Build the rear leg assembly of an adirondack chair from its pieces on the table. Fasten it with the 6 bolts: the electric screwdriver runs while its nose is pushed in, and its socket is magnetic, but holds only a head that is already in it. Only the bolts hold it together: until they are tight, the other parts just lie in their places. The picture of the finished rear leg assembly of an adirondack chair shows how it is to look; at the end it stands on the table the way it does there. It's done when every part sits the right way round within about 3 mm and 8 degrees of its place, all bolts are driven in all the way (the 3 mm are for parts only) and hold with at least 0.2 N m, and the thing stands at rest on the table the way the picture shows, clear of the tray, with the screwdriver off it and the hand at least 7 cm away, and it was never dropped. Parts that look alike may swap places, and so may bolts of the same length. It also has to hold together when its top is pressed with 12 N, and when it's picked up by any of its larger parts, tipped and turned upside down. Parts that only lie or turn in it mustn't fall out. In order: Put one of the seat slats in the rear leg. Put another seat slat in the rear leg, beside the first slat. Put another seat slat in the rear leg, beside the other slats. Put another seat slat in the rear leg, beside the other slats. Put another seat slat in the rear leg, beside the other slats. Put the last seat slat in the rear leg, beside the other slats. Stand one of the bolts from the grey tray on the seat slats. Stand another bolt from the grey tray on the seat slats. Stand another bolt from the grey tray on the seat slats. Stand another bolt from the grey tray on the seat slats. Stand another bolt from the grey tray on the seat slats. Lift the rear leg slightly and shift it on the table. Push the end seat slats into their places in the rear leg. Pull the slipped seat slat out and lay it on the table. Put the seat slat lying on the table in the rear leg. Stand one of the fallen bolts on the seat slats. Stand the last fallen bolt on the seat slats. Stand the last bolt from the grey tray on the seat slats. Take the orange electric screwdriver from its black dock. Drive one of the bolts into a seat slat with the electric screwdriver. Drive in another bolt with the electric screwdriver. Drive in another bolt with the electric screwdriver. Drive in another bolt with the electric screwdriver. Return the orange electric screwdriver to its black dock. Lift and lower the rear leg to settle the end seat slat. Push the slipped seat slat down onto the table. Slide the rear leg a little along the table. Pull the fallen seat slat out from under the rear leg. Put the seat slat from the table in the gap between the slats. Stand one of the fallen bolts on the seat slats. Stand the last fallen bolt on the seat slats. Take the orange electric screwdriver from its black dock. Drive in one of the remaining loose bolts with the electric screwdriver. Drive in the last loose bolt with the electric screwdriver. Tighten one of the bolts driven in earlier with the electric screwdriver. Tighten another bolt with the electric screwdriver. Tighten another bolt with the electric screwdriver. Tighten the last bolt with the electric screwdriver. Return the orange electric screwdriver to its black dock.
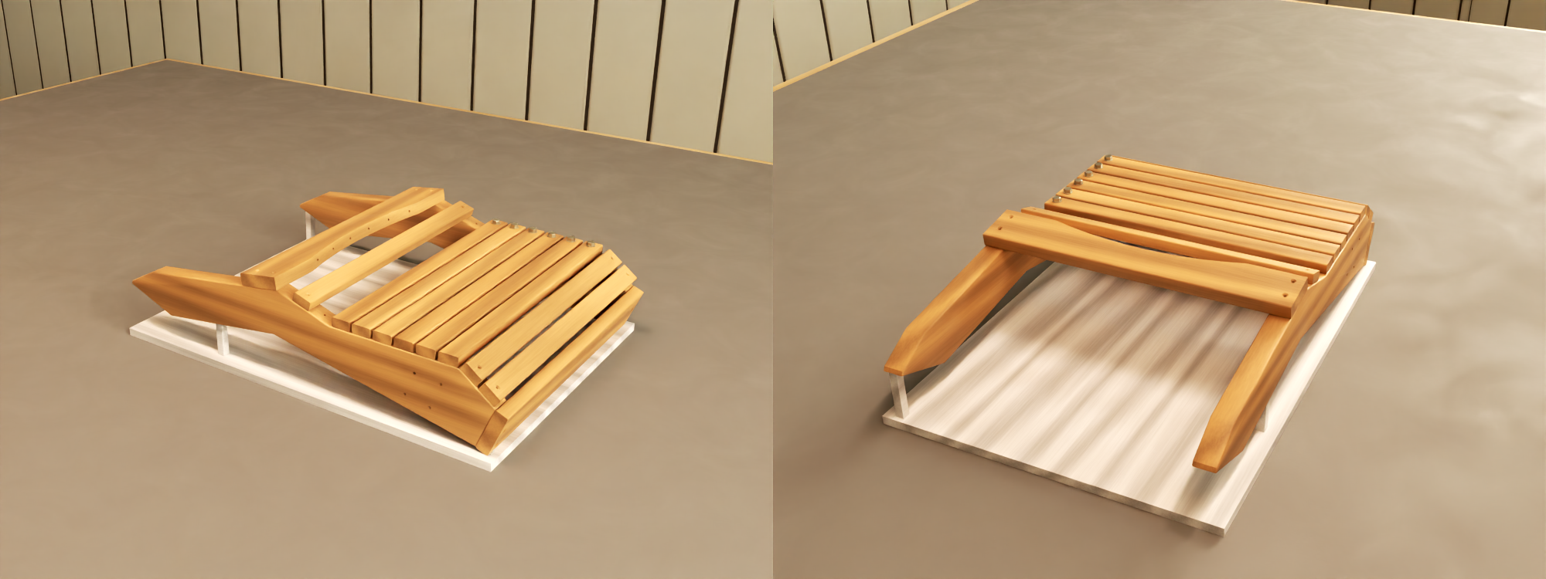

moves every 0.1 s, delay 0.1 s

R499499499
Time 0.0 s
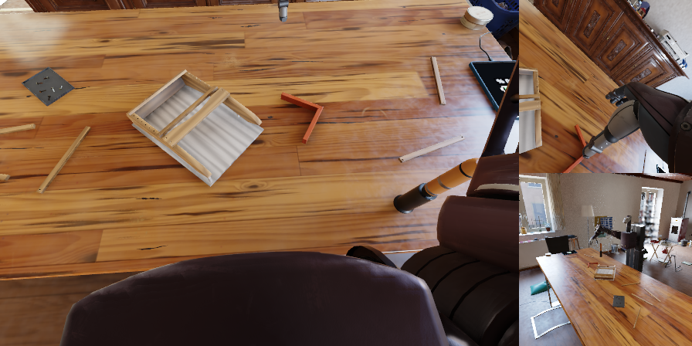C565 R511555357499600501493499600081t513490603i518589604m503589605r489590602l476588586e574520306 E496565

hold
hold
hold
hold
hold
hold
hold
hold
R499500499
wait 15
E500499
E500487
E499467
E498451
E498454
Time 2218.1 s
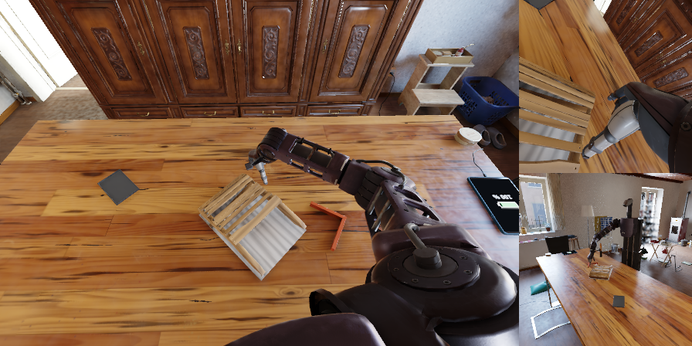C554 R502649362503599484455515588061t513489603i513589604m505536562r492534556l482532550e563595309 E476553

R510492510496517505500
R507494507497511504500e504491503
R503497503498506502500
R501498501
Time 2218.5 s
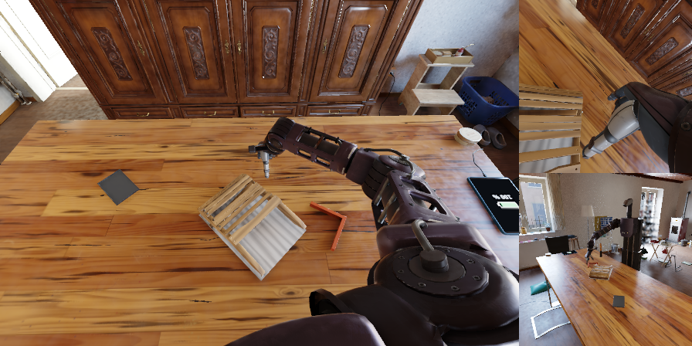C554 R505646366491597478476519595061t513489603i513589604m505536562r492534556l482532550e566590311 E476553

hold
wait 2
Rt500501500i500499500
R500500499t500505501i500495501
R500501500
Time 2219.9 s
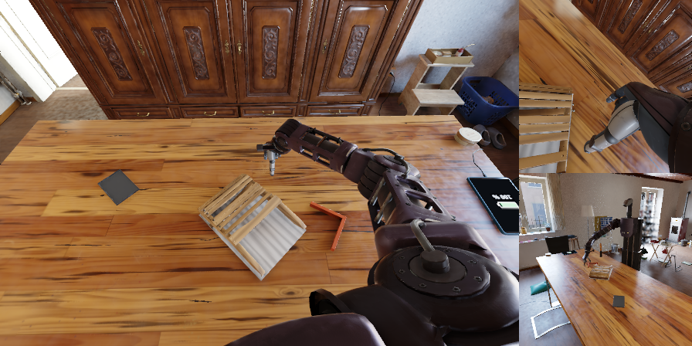C554 R510653372490597478478520595053t513495605i513583605m505536562r492534556l482532550e563591312 E476553

R512515512
R510515512
R509514511
R506512509
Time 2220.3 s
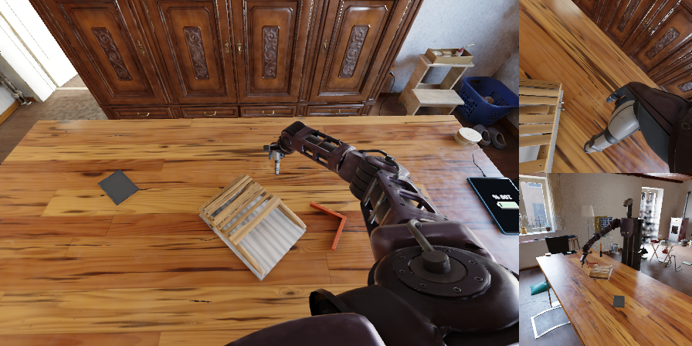C554 R515660378490597478478519596053t513495605i513583605m505536562r492534556l482532550e559593312 E476553

R505508506
hold
R501500500
hold
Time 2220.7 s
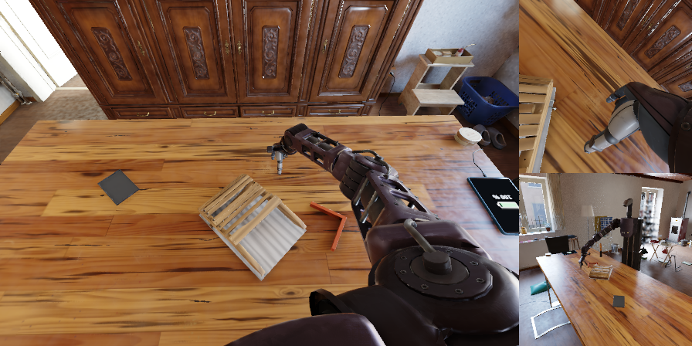C554 R518664381490597478478519596053t513495605i513583605m505536562r492534556l482532550e555593313 E476553

hold
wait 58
R499495499
R499489499
R500479499
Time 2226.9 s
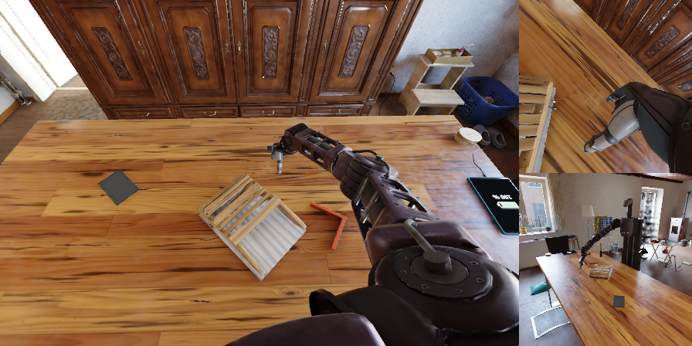C554 R517663381490597478478519596053t513495605i513583605m505536562r492534556l482532550e556593313 E476553

R501470499
R500471499
R500479499
R499490498
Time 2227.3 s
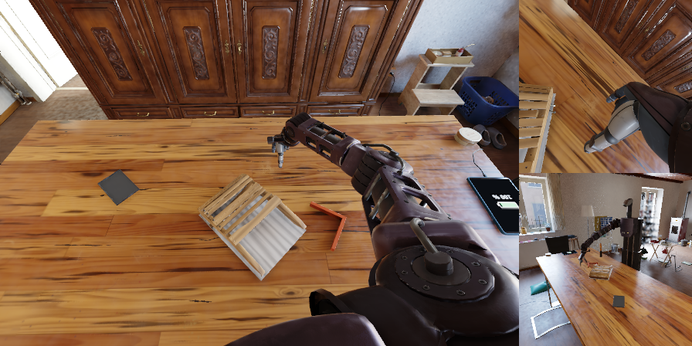C554 R517653381490597479478519596053t513495605i513583605m505536562r492534556l482532550e560590314 E476553

hold
hold
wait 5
Re504500502
R500498499
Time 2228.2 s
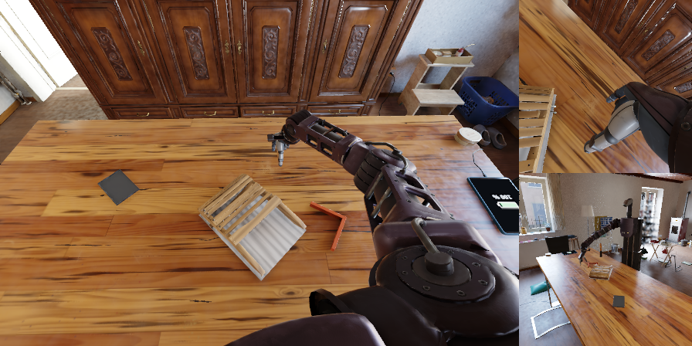C554 R518651381490597478478519596053t513495605i513583605m505536562r492534556l482532550e562589314 E476553

Re505505502
hold
Re505510501
Re506510502
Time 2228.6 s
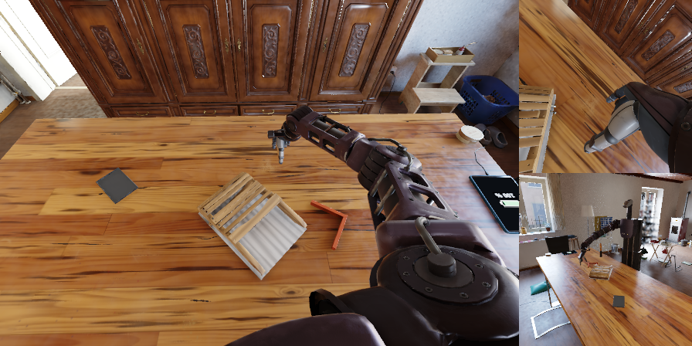C554 R518648381490597478478519596053t513495605i513583605m505536562r492534556l482532550e563587314 E476553

Re506512502
Re506510502
Re505511502
Re505513502
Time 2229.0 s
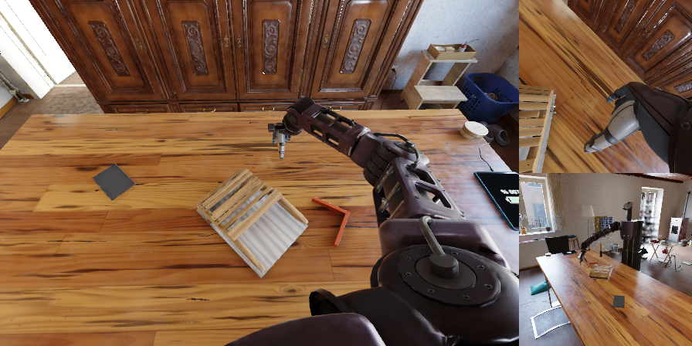C554 R518641381490597478478519596053t513495605i513583605m505536562r492534556l482532550e565584315 E476553

Re505513502
Re505513502
Re504514502
Re504515502
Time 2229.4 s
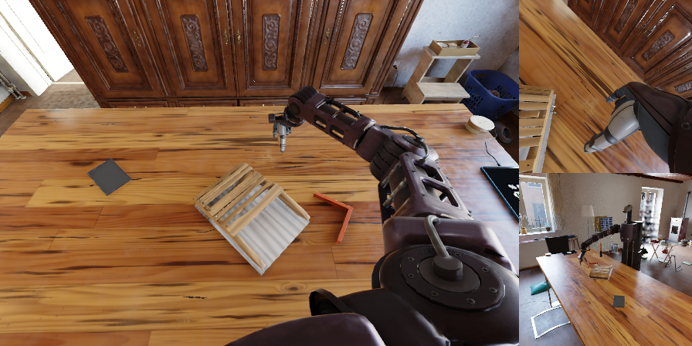C554 R518633381490597478478519596053t513495605i513583605m505536562r492534556l482532550e567581315 E476553

Re504515503
R499499499e503516503
Re503516503
Re502516503
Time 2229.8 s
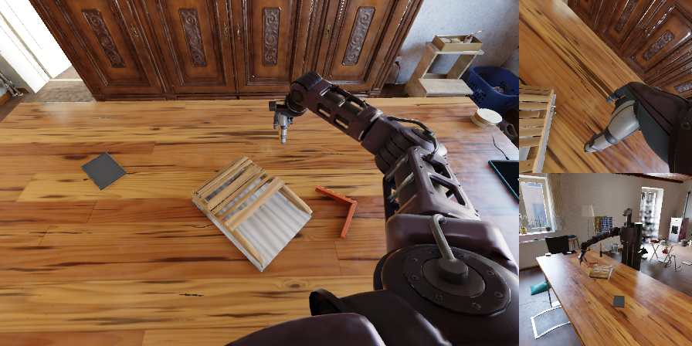C554 R518623381490597478478519596053t513495605i513583605m505536562r492534556l482532550e569577316 E476553

Re502515503
Re502516503
Re501516503
Re500515503
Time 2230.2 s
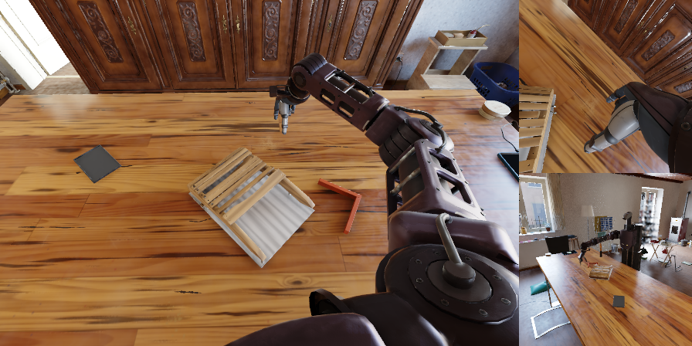C554 R518613381490597478478519596053t513495605i513583605m505536562r492534556l482532550e570573317 E476553

Re500514503
Re500514503
Re499514503
hold
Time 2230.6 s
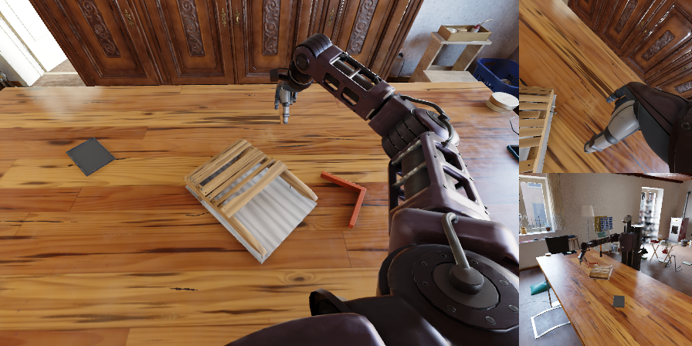C554 R518604381490597478478519596053t513495605i513583605m505536562r492534556l482532550e570570319 E476553

R499500499e501507503
hold
hold
Re503501502
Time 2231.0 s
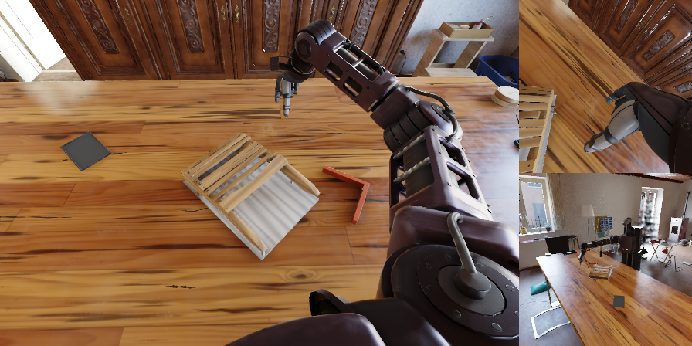C554 R518598381490597478478519596053t513495605i513583605m505536562r492534556l482532550e569567319 E476553

hold
hold
R500499499
hold
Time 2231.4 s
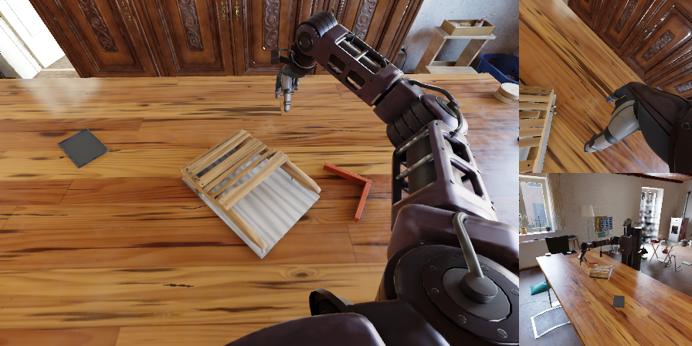C554 R518595381490597478478519596053t513495605i513583605m505536562r492534556l482532550e570564320 E476553

Re503503502
hold
hold
hold
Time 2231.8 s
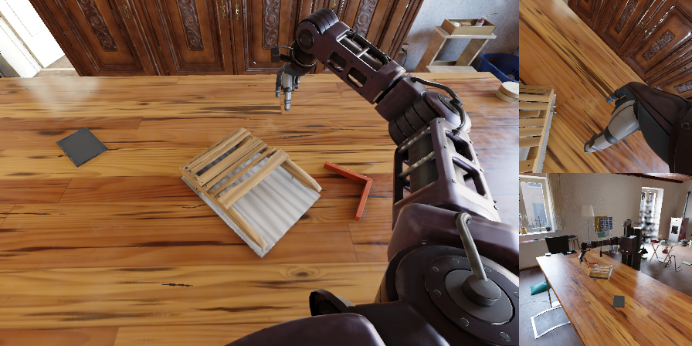C554 R518593381490597478478519596053t513495605i513583605m505536562r492534556l482532550e570563320 E476553

hold
hold
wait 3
R499493499e501493501
R499485499e501486501
